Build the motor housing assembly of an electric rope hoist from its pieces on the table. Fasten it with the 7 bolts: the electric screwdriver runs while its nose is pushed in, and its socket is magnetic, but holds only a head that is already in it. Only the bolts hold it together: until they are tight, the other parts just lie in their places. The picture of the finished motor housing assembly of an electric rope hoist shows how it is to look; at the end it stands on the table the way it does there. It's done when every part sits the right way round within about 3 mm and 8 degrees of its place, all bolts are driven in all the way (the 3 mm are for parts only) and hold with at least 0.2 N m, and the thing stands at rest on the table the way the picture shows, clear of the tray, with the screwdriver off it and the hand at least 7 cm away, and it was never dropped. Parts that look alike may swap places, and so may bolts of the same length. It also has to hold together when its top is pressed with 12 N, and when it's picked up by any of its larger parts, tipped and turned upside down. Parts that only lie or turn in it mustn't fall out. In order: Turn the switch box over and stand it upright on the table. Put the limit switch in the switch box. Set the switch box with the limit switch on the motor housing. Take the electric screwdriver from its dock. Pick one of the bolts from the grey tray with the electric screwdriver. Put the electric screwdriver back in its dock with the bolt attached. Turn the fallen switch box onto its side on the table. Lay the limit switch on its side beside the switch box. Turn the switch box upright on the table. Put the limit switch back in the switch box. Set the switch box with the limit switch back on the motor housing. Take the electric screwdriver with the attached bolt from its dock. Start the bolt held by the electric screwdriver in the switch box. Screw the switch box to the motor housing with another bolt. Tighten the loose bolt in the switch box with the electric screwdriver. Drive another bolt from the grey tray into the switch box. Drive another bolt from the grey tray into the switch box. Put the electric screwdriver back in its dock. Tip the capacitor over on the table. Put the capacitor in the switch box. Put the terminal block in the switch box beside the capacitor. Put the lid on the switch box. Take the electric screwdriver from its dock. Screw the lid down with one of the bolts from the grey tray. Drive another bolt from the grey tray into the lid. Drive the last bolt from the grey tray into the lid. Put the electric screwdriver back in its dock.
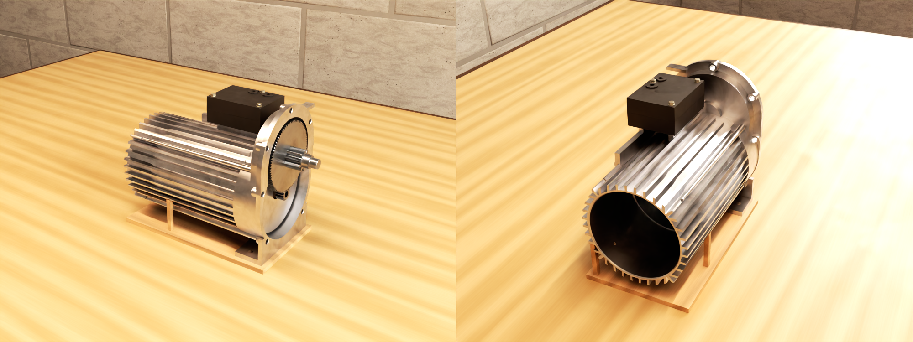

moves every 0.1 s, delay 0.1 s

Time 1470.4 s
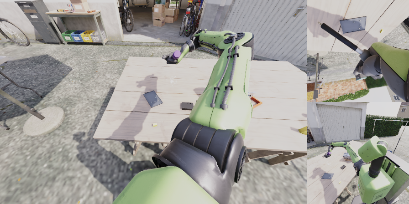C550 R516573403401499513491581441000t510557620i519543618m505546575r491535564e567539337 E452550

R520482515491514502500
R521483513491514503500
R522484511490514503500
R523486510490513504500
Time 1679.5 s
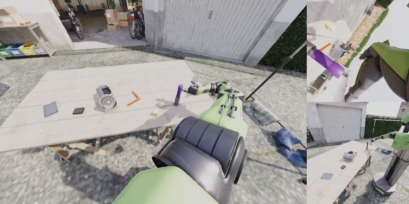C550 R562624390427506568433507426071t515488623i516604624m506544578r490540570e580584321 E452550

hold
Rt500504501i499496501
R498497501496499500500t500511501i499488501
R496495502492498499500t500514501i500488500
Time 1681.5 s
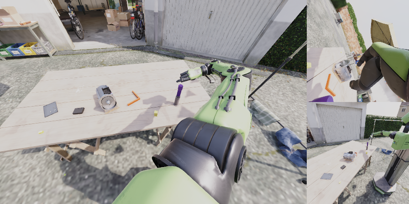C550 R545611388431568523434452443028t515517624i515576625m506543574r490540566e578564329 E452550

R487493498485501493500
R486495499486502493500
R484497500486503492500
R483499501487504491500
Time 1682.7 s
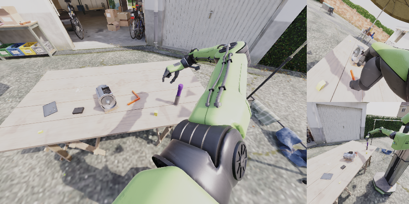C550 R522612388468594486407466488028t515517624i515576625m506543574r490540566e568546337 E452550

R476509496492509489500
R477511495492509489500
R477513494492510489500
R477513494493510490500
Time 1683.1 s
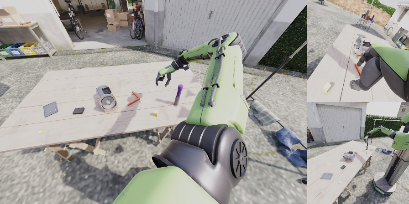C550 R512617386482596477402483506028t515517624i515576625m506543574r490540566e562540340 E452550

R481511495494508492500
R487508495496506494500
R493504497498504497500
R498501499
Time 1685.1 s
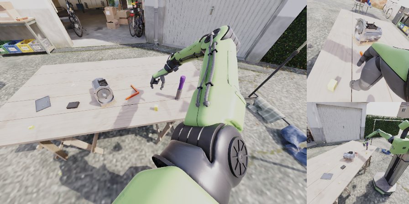C550 R505621384490595471402495518028t515517624i515576625m506543574r490540566e555537343 E452550

R500501500
hold
R500502500
R500507500e500508500
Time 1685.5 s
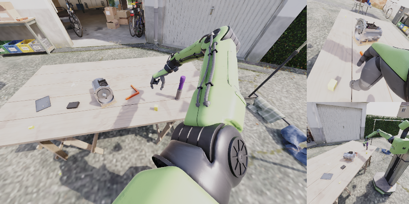C550 R505622384490595471402495518028t515517624i515576625m506543574r490540566e555537343 E452550

R499515500e500516500
R499522500e499522500
R500526501e499527500
R500528500e499529500
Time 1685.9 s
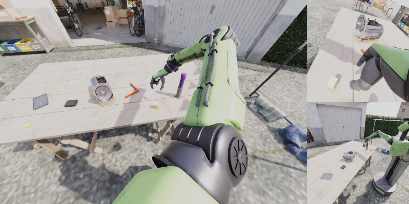C550 R505622383490595471402495518028t515517624i515576625m506543574r490540566e555535343 E452550

R499527500e499529500
R499523501e499527500
R499516501e499522500
R499508501
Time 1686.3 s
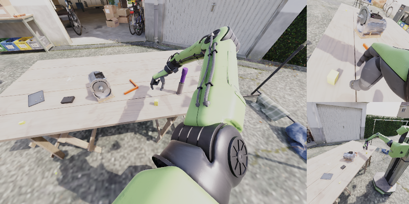C550 R505623383490595471402495519028t515517624i515576625m506543574r490540566e556536343 E452550

hold
hold
hold
hold
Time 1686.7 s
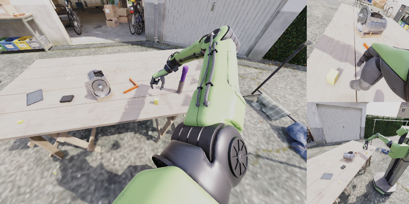C550 R505622384490595471402495518028t515517624i515576625m506543574r490540566e555537343 E452550

hold
R500500500
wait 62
R500498500
R500495500
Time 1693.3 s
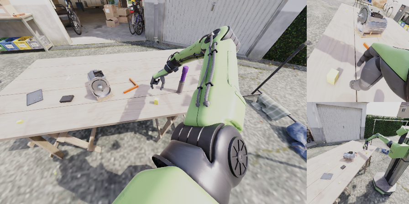C550 R505622384490595471402495518028t515517624i515576625m506543574r490540566e555537343 E452550

R499495500
hold
hold
hold
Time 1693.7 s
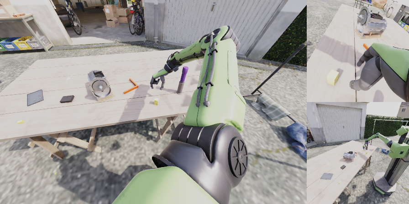C550 R505621384490595471402495518028t515517624i515576625m506543574r490540566e555537343 E452550

hold
R500499500
hold
R500500499
R500501491497498501500
R499503481494496503500
R499505478494496503500
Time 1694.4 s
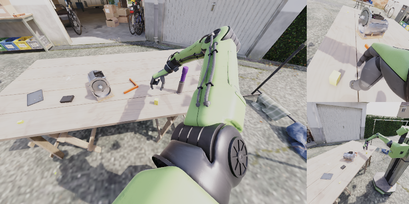C550 R505621381489594468401495516028t515517624i515576625m506543574r490540566e556537343 E452550

R499506481495497503500
R499507485497498502500
R499509488498499501500
R500512491500500500500
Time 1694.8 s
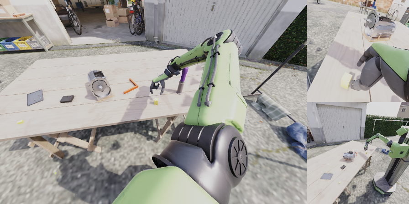C550 R504624373487591461401492513028t515517624i515576625m506543574r490540566e558539342 E452550

R500513494502501499500
R499509497
hold
R500500500
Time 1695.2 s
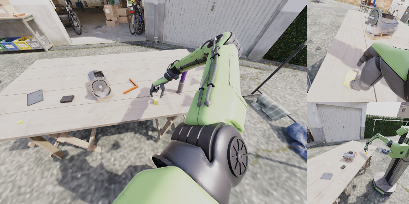C550 R504629371488592463401492513028t515517624i515576625m506543574r490540566e559540342 E452550

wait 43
R500502499
R501506496
R502510494501501499500
R500512495502502499500
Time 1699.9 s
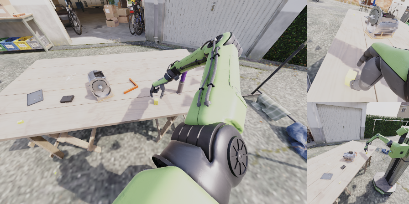C550 R504630370488592463401492514028t515517624i515576625m506543574r490540566e559541342 E452550

R499511496502501499500
R498509497502501499500
R498506498
hold
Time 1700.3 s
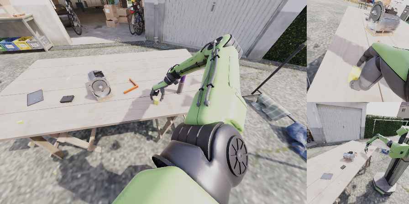C550 R504635368489593466401494515028t515517624i515576625m506543574r490540566e560542342 E452550

hold
hold
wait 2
Rt500505500i500496500
hold
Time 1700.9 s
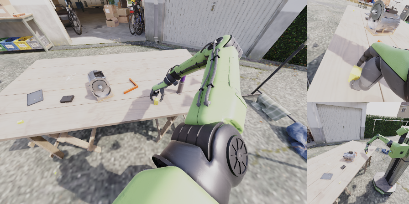C550 R504636368489593466401494516028t515517624i515576625m506543574r490540566e560542341 E452550

Rt500505500i500496500
Rt500504500i500496500
Rt500503500i500496500
Rt500499500i499500500
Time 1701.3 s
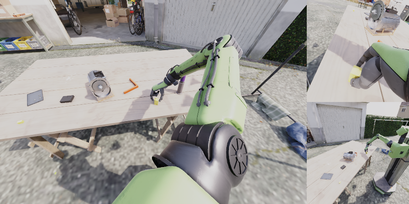C550 R504636368489593466401494516020t515523624i515572625m506543574r490540566e560542341 E452550

Rt500504499i500496499m500500499r500500499
Rt501508499i501493499m500500497r500500497
Rm500500497
Rt500505499i500495499m500500497r500500497
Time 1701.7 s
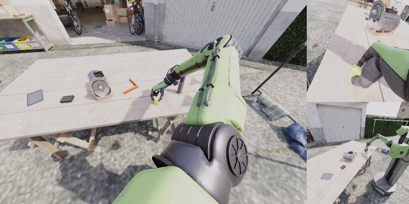C550 R504636368489593466401494516012t516528624i516567625m506543572r490540564e560542341 E452550

Rt500505499i500494499m500500497r500500497
Rt500504499i500495499m500500497r500500497
Rt500503500i500497500m500500497r500500497
Rt500502500i500499500m500501498r500501498
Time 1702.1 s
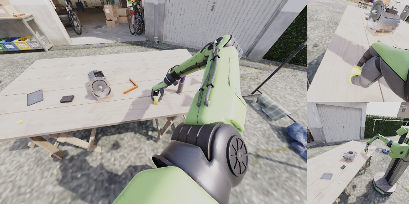C550 R504635368489593466401494516011t515528624i515566625m506543568r490540560e560542341 E452550

Rt500501500m500501500r500501500
Rt500502499m500500502r500500502
Rt500506499i500495499m500500501r500500501
Rm500500498r500501499
Rt500507499i501493499r500501498
Rt500507498m500500497r500501498
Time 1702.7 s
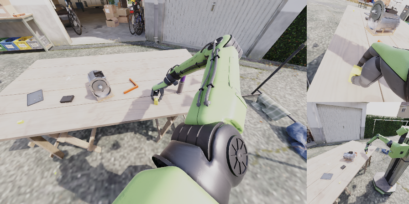C550 R504635368489593466401494516011t515529624i515566625m506544567r490541560e560542341 E452550

Rt500508498i501493498m500501498r500501498
hold
hold
hold
hold
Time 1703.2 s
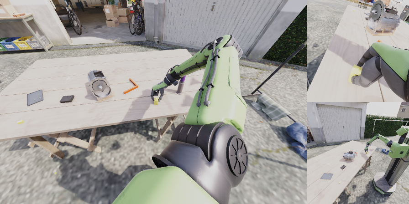C550 R504635368489593466401494516011t515529624i515565625m506545564r490543557e560542341 E452550

R500497500
R500494500498499501500
R500489500496498502500
R500484501495497502500t501507498
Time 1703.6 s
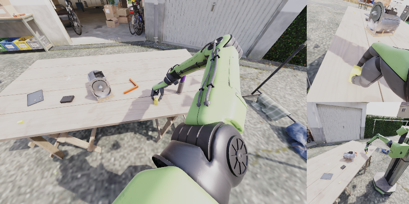C550 R504634368488593464401493515011t515529624i515566625m506545564r490543557e560542341 E452550

R500480501495497502500
R501481500495497502500
R501489499
hold
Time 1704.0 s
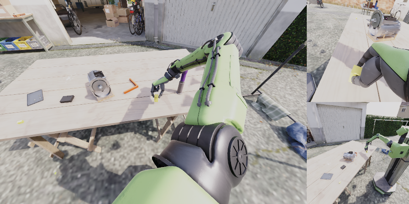C550 R504626368487589457401491511011t515529624i515566625m506545564r490543557e559541342 E452550

hold
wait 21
Rt502507499
hold
hold
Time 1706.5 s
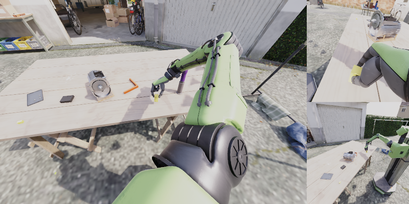C550 R504626368487589457401491511011t515529624i515565625m506545564r490543557e559540342 E452550

hold
Rt500508498
hold
hold
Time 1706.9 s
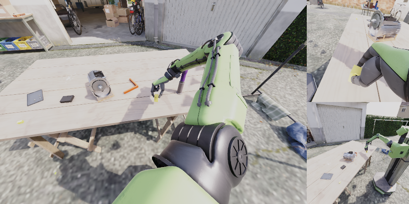C550 R504626368487589457401491511011t516529624i515565625m506545564r490543557e559540342 E452550

hold
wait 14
R500498500
R500493500
R500485499e500486500
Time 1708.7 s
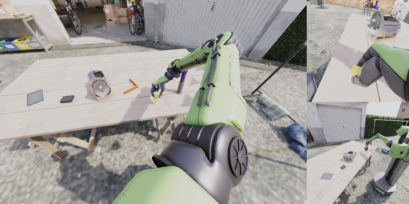C550 R504626368487589457401491511011t515529624i515566625m506545564r490543557e559540342 E452550

R500478499e500479500
R500474499e500474500
R500471499e500471500
R500470499e501469500
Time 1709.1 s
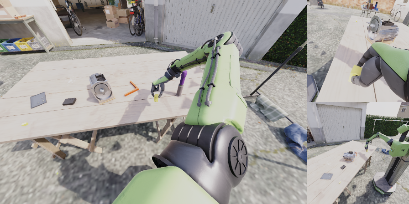C550 R504625368487589457401491511011t515529624i515566625m506545564r490543557e559540342 E452550

R500472499e501469500
R501477498e501472500
R501484498e502478500
R501493498
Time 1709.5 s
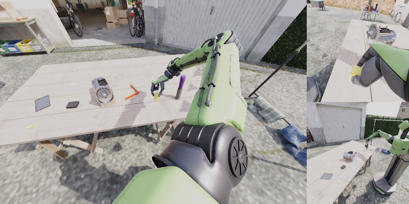C550 R504624369487589456401491510011t515529624i515566625m506545564r490543557e559540342 E452550

hold
Rt500508498
hold
hold
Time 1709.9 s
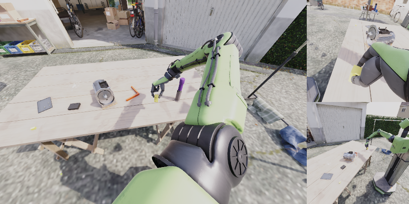C550 R504626368487589457401491511011t515529624i515566625m506545564r490543557e559540342 E452550

hold
R500498500
R500493500e500494500
R500485500e500485500
